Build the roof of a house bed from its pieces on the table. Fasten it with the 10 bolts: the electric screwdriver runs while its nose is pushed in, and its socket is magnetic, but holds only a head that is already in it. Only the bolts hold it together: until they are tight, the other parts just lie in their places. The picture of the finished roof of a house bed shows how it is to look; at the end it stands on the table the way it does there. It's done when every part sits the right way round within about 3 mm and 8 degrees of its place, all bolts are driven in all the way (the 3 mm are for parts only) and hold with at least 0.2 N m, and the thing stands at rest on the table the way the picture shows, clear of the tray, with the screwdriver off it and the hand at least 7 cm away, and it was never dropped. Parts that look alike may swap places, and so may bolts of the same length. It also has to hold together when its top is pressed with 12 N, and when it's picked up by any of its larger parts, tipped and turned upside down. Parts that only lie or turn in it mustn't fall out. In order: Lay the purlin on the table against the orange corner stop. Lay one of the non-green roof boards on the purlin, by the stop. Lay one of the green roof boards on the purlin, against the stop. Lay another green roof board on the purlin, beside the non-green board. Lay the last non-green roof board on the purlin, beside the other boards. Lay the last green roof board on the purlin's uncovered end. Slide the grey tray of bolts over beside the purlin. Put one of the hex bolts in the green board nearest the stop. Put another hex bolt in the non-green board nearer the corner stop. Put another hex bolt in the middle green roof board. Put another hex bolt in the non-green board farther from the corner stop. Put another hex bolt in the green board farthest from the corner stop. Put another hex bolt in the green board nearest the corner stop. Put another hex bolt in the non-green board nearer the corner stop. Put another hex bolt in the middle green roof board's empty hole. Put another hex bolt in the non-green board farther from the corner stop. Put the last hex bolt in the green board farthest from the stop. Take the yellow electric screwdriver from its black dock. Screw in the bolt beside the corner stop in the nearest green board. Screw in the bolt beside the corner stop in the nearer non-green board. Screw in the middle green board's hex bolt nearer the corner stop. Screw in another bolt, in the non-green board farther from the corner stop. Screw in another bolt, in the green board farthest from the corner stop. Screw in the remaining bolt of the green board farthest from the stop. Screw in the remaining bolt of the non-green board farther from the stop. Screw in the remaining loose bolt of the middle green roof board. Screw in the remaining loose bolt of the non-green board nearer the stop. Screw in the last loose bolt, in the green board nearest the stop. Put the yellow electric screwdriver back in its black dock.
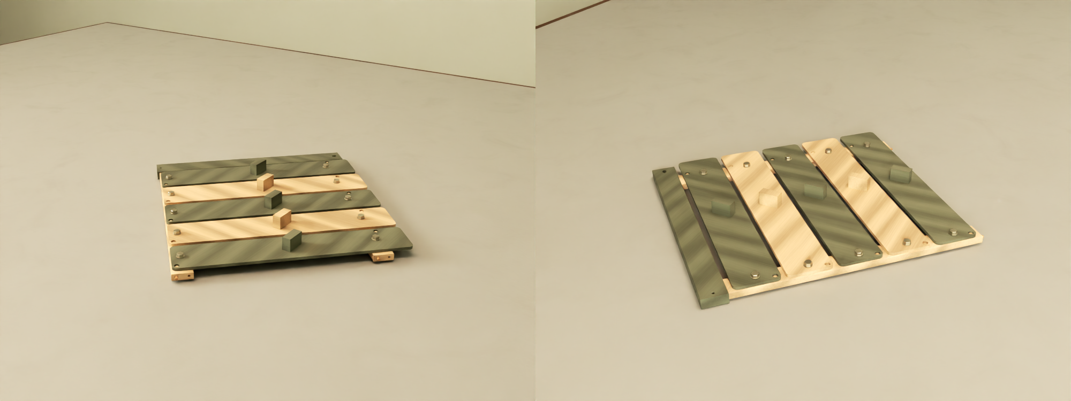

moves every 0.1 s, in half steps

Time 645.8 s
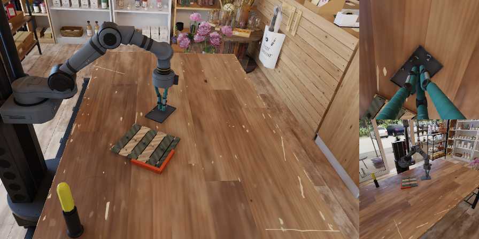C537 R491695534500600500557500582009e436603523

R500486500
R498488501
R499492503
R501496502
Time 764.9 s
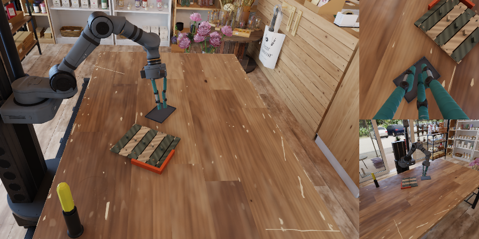C537 R489686524518592465453477415021e425595530

R494502556547534502500
R495506557546534505500
R496510555542534506500
R497514545536528508500
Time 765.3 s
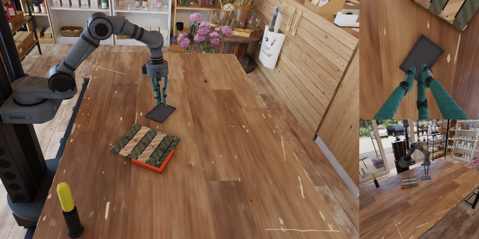C537 R488687537511599493432502426021e427595525

R498520530526520506500
R498524517516512505500
R497518506
R498512501503502501500
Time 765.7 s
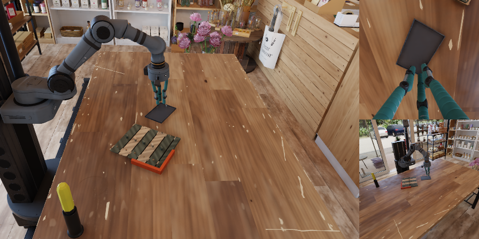C537 R488691541507600505425509434021e429597523

R498510501
R497508499
hold
hold
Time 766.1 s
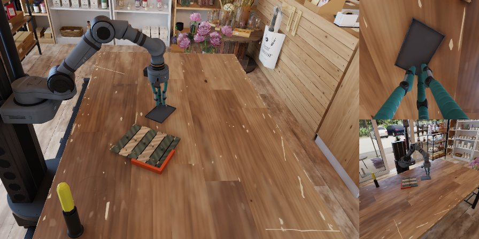C537 R487692541507600506425509435021e429597523

R500502500
hold
hold
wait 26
R500504500499500503500
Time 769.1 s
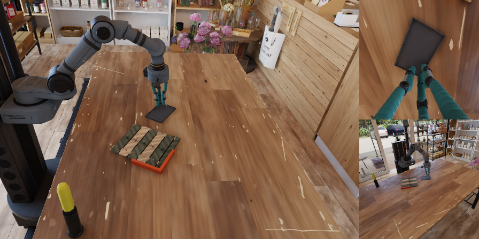C537 R487692541507600506425509435021e429597523

R499510503
R501512502
R500510500
R499506498
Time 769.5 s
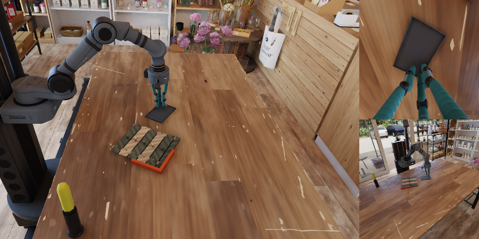C537 R487695542506600505425508435021e430598523

R497504499
R500504500
hold
R507502496
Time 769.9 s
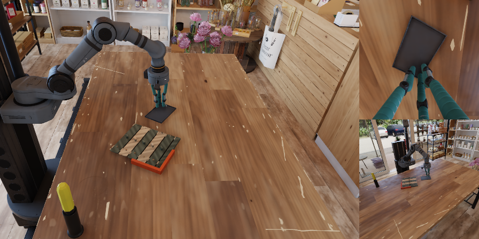C537 R487695542506600505425508435021e430598523

R511504492
R515504490
R517502489
R517502489
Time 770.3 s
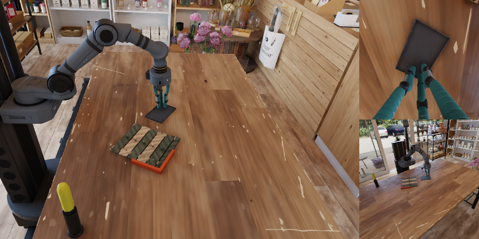C537 R490695540506600505425508435021e432600523

R513502491
R508500493
R504498498
R500494500
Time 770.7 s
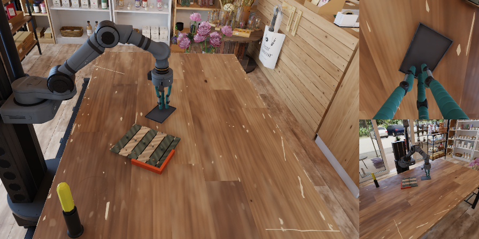C537 R492695538506600505425508435021e434601522

R500490500
R500486500
R500484500
R498486501
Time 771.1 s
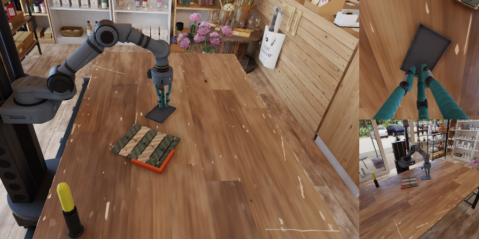C537 R492692538506600505425508435021e433600522

R498490501
hold
hold
R500500500
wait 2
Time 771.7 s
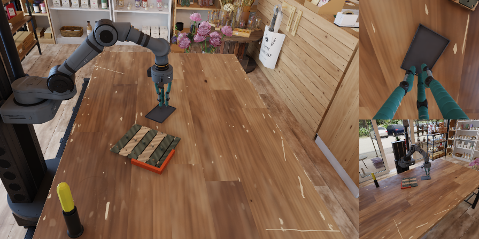C537 R491691538506600505425508435021e432600522

hold
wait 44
R499502498498496501495
R494504494496488502500
R488504491496480505500
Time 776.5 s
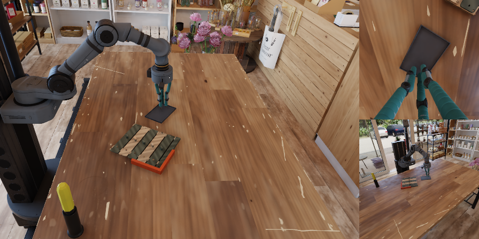C537 R490692537505600504429506430016e432600522

R484504488494478506500
R487504489494480506500
R490504494496484505500
R495502496496490502500
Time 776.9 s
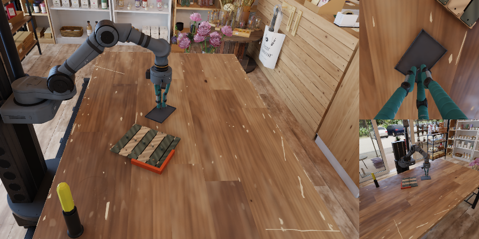C537 R488692535501600501439501421016e433601522

R496500497498494501500
R497500499498496501500
R497502499
R498502501501498502500
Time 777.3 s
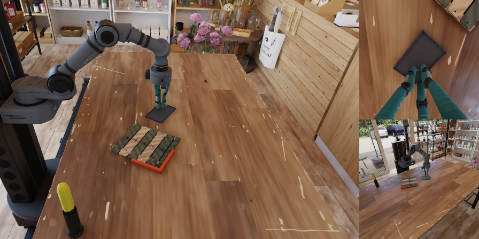C537 R487693535500600500441500419016e433601522

R498500501501498502500
R499498498500498500500
hold
R500500500
hold
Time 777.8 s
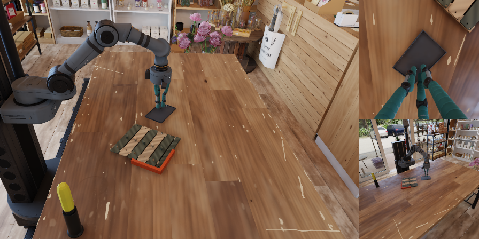C537 R487693535500600500443500418016e433601522

hold
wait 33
R500506500500502500500
R502516499500504500500
R502522499500506500500
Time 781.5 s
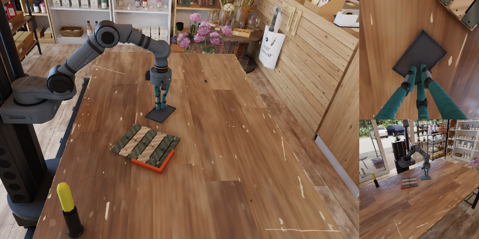C537 R487695535500600500441500419016e433601522

R502518499
R499512503500502500500
R499506503
R498504501
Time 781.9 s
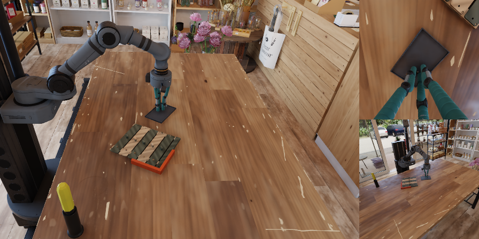C537 R487697535500600500440500420016e434602522

hold
R500502500
hold
R500502500
hold
R502502499500500500492
hold
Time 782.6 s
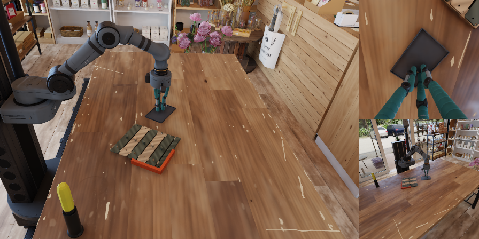C537 R487697535500600500440500420016e434602522

hold
hold
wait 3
R500500500
R500496500
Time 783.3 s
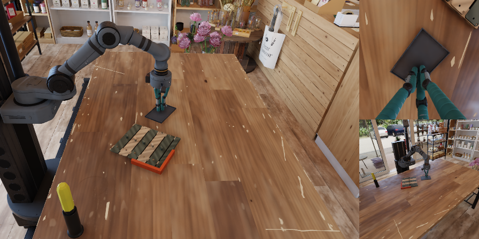C537 R487698535500600500440500420009e434602522

R500492500
R500488500
R498486501
R497484499
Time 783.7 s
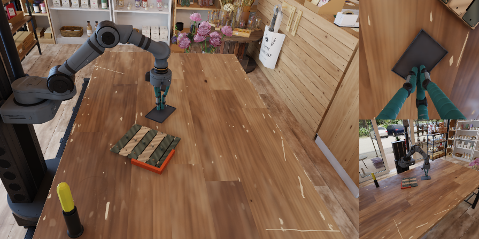C537 R487695535500600500440500420009e433601522

R499486498
R500488500
hold
R500496500
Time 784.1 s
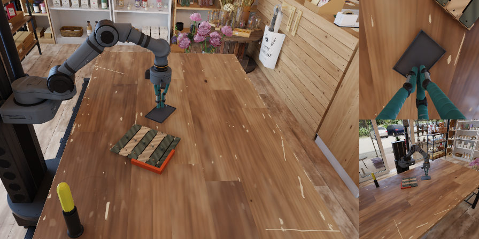C537 R487693535500600500440500420009e433601522

hold
hold
hold
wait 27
R501490497497498499500
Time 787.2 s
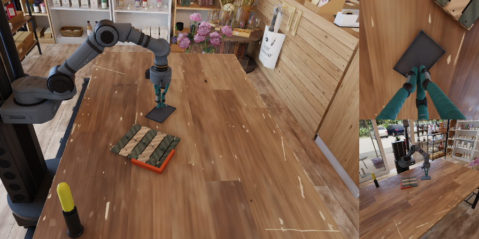C537 R487692535500600500440500420009e433601522

R502476492495496498500
R501470481486490496500
R497476465473482492500
R496486459464476492500
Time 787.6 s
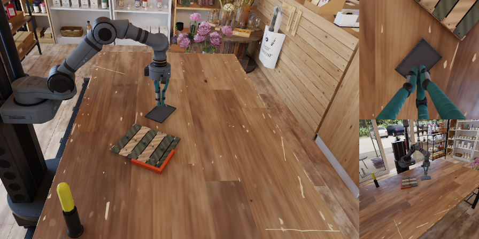C537 R487687530504599489446493416009e430598524

R495494457462474493500
R497498456460474494500
R497498454459474495500
R497498456458476498500
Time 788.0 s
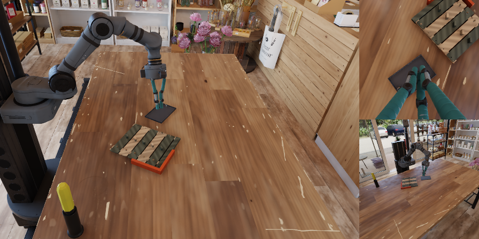C537 R486686520514592462462469413009e426595529

R495498457459476500500
R493498458457478501500
R492498456458478503500
R494498455456480503500
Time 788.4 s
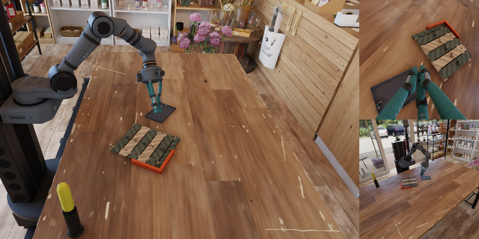C537 R485685511522576439477443421009e425596534

R496498455457482505500
R495498457455484506500
R495496457454484507500
R496498459455486509500
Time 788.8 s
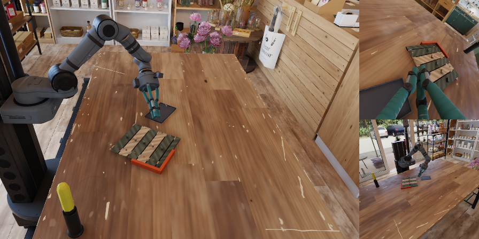C537 R484685501528553420490419442009e428602540

R497502456456488511500
R497512461459490509500
R497524470467492507500
R498528483480496504500
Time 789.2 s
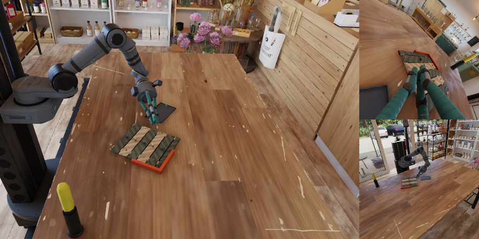C537 R483687493532530410499405468009e436613545

R498526492489500501500
R498520496
R499514498
R500510500
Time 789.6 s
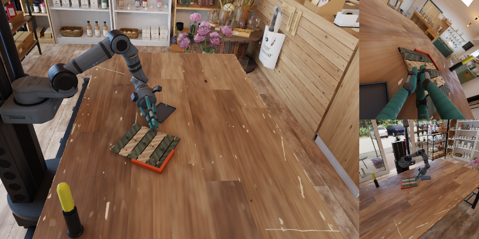C537 R483692491532526409500404473009e438619547

R500506500
R498504501
hold
hold
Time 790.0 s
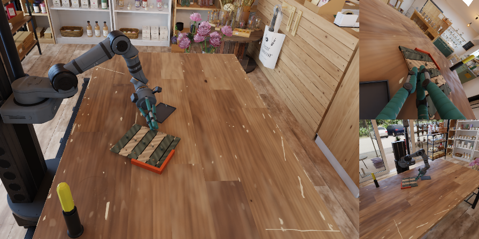C537 R483693492532526409500404472009e439620547

hold
R500502500
hold
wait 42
R497502499
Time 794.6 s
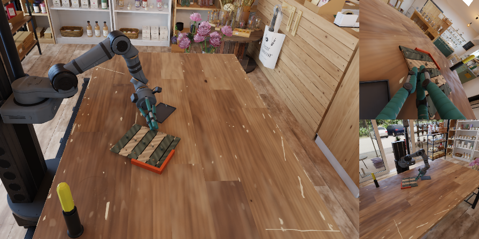C537 R483693492532526409500404472009e439620547

R497504499
R500504500
R502504499
hold
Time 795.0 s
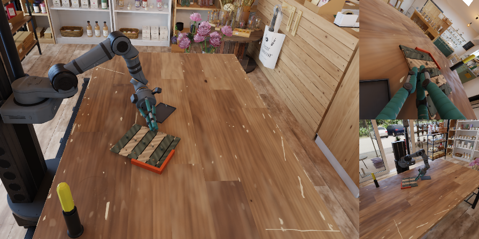C537 R483694491532526409500404472009e439620547

R500502500
hold
R501502502
hold
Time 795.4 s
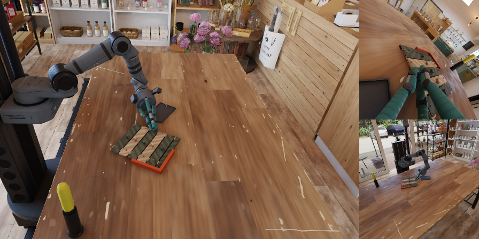C537 R483694492532526409500404472009e439621547

R500502500
hold
R500502500500498500506
hold
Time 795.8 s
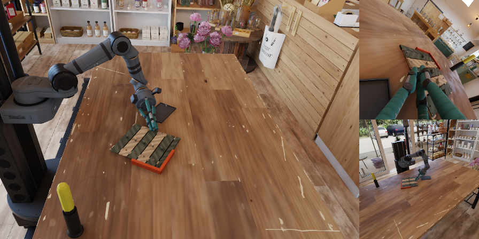C537 R483694492533526409500404473012e439621547

hold
R500500500
hold
hold
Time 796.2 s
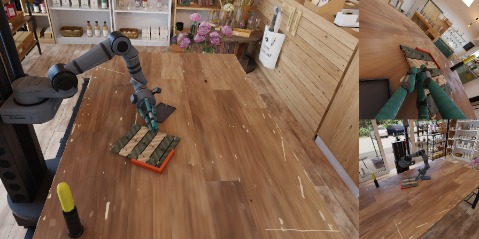C537 R483694492533526409500404473015e439620547

hold
hold
hold
hold
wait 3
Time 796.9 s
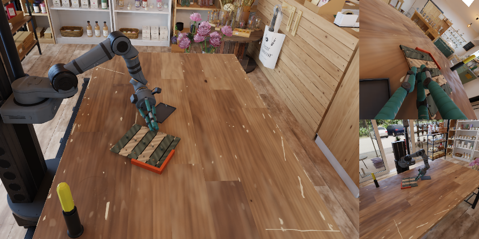C537 R483694492533526409500404472015e439620547

hold
hold
hold
hold
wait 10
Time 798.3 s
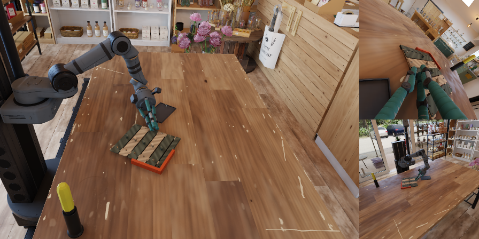C537 R483694492533526409500404472015e439620547

hold
hold
hold
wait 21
R500498500
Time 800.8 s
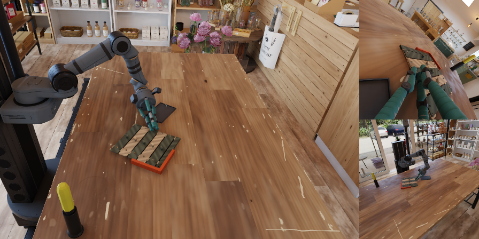C537 R483694492533526409500404472015e439620547

R502486499
R503470501502500499506
R505458509507502496500
R506454519517504493500
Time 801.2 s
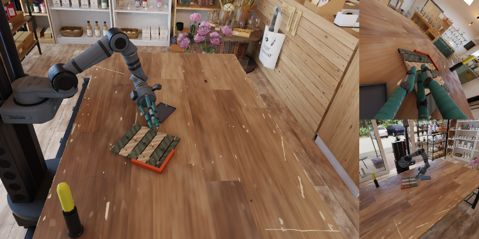C537 R483688492533528410499405470022e437615546

R512470534533508484500
R514490547544512480500
R517502552548516480500
R518506554550518479500
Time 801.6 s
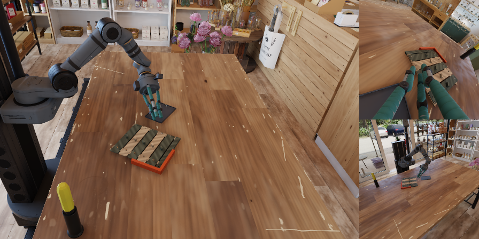C537 R486685502530550419483419444021e430604542

R520508553551520481500
R519508551550524484500
R519506551550526486500
R519504551548526487500
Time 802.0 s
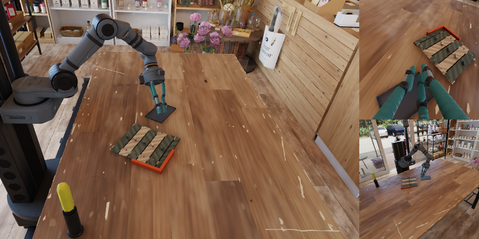C537 R490686514526574437462448423021e428599538

R517502552549528489500
R516502555548530492500
R517502557547532495500
R517504559546534497500
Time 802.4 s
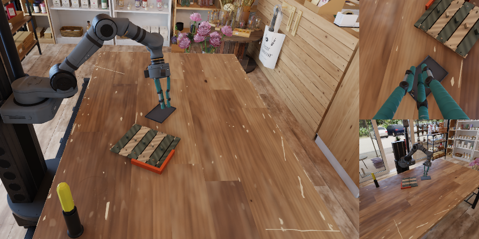C537 R494686526519590462441480422021e429599533

R517504559546534500500
R517504557545534503500
R515508553542534506500
R514512550539532508500
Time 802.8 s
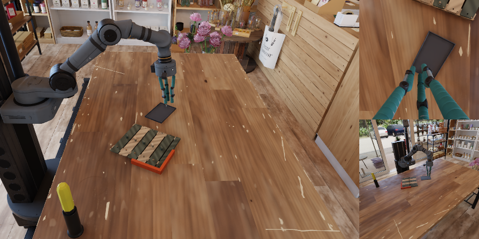C537 R498687539511599490422502437021e434603530

R509518536529524507500
R503520519518514504500
R501520506508506502500
R500516500
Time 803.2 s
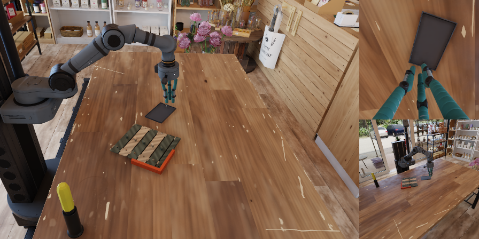C537 R499690544507600503415508448021e438607528

R499510498502502499500
R497506499
R500504500
R501504502
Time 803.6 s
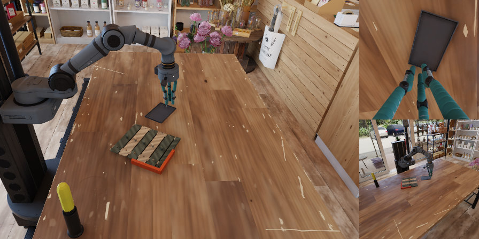C537 R499692544508600504414509449021e438606527

hold
R500502500
hold
hold
hold
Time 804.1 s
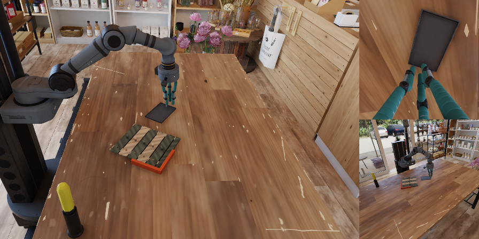C537 R499693544508600504414509449021e438607527

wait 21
R501502502
R499506503
R496510502
R496512502
